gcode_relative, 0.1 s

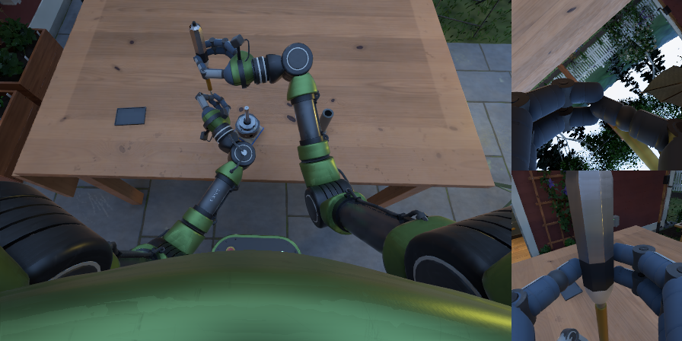R 586 152 349, 48 87 -10, 88 -48 2, 22, tips 0 -20 144, 12 20 146, -12 20 145. L 587 158 181, 94 25 -24, 0 70 72, 0, tips 0 4 128, 12 -4 130, -12 -4 130. Base. Camera 90 2 825, 36 1 -93, 3 -100 0

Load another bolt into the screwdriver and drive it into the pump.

T1 G91 G1 X0.0 Y0.0 Z0.0 A0.0 B0.0 C0.0 S7.4
T2 G91 G1 X-0.9 Y0.2 Z-4.8 A-0.5 B-0.5 C0.0 S0.0
